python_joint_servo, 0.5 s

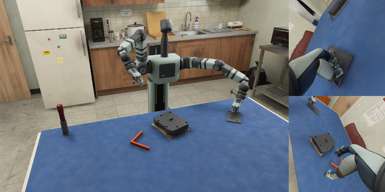R joints 168 0 -51 111 -61 -34 -33, 416 -329 1037, 0 0 -100, 86 51 0, 60, tips 13 3 105, 20 75 105, 5 75 105, -8 34 56. L joints 104 29 -21 44 -66 -31 -37, 585 370 772, 0 0 -100, -57 82 0, 0, tips 15 -33 89, 16 -46 91, 5 -36 56, -8 -35 50. Torso joints 602. Base. Camera 1745 -623 1615, -87 22 -44, 26 96 -3
right.servo_j([2.937, -0.009, -0.898, 1.943, -1.059, -0.599, -0.572])
right.gripper.move(0.060)
right.move_thumb(0.013, 0.003, 0.105)
right.move_index(0.020, 0.075, 0.105)
right.move_middle(0.005, 0.075, 0.105)
right.move_ring(-0.008, 0.034, 0.056)
left.servo_j([1.811, 0.501, -0.373, 0.764, -1.153, -0.541, -0.643])
left.gripper.move(0.000)
left.move_thumb(0.015, -0.033, 0.089)
left.move_index(0.016, -0.046, 0.091)
left.move_middle(0.005, -0.036, 0.056)
left.move_ring(-0.008, -0.035, 0.050)
torso.move(0.602)
base.move(0.000, 0.000, 0.000)

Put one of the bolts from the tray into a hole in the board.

left.servo_j([1.997, 0.482, -0.428, 0.831, -1.203, -0.629, -0.568])
left.move_thumb(0.016, -0.037, 0.087)
left.move_index(0.017, -0.040, 0.089)
left.move_middle(0.005, -0.037, 0.053)
left.move_ring(-0.008, -0.036, 0.048)
